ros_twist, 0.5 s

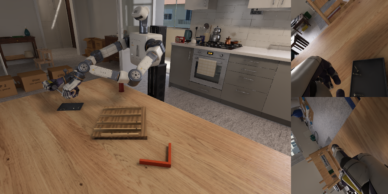R 869 -88 128, 86 26 43, 50 -33 -80, 0, tips 68 93 80, 21 45 85, 5 41 82, -11 40 79, -29 45 76. L 741 200 77, 0 0 -100, -100 -5 0, 2, tips 17 -34 106, 18 -60 108, 6 -43 74, -10 -40 66, -21 -39 60. Base. Camera 914 1274 564, -52 -74 -43, -82 57 1

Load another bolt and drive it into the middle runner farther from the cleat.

right_twist: {linear: {x: 0.003, y: -0.041, z: 0.015}, angular: {x: 0.00, y: 0.00, z: -0.06}}
right_gripper: {position: 0.000}
right_thumb: {thumb_x: 0.000, thumb_y: 0.000, thumb_z: 0.000}
right_index: {index_x: 0.000, index_y: 0.000, index_z: 0.000}
right_middle: {middle_x: 0.000, middle_y: 0.000, middle_z: 0.000}
right_ring: {ring_x: 0.000, ring_y: 0.000, ring_z: 0.000}
right_little: {little_x: 0.000, little_y: 0.000, little_z: 0.000}
left_twist: {linear: {x: -0.006, y: 0.011, z: 0.002}, angular: {x: 0.00, y: 0.00, z: -0.21}}
left_gripper: {position: 0.003}
left_thumb: {thumb_x: 0.000, thumb_y: 0.000, thumb_z: 0.000}
left_index: {index_x: 0.000, index_y: 0.000, index_z: 0.000}
left_middle: {middle_x: 0.000, middle_y: 0.000, middle_z: 0.000}
left_ring: {ring_x: 0.000, ring_y: 0.000, ring_z: 0.000}
left_little: {little_x: 0.000, little_y: 0.000, little_z: 0.000}
cmd_vel: {linear: {x: 0.000, y: 0.000}, angular: {z: 0.000}}
